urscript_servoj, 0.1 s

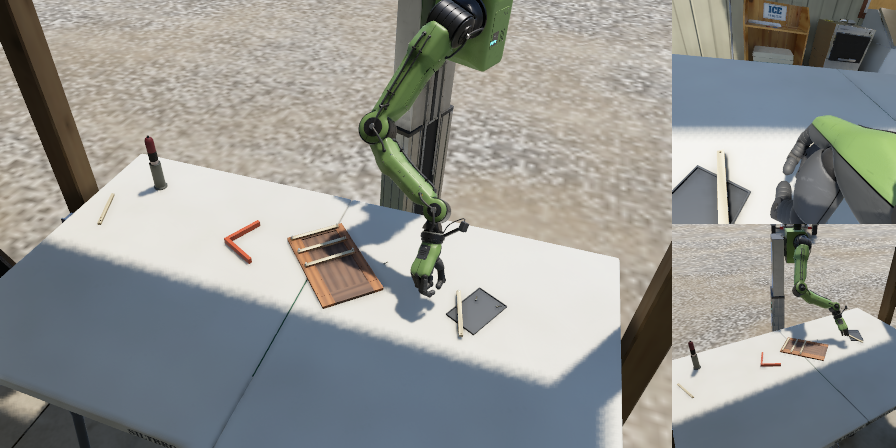R joints -18 42 83 -52 118, 360 -535 60, 40 4 -92, -2 -100 -5, 2, tips 17 34 106, 18 60 108, 7 43 74, -10 40 66. Torso joints 834. Base. Camera 889 -1472 1197, -53 55 -65, 73 69 -1
servoj([-0.3124, 0.7301, 1.4553, -0.9026, 2.0615])
rq_move(249)
set_thumb([0.017, 0.034, 0.106])
set_index([0.018, 0.060, 0.108])
set_middle([0.007, 0.043, 0.074])
set_ring([-0.010, 0.040, 0.066])
set_torso([0.834])
set_base([0.000, 0.000, 0.0000])

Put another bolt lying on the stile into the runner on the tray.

servoj([-0.3965, 0.7720, 1.4746, -0.7803, 2.0059])
set_base([0.000, 0.000, 0.0001])
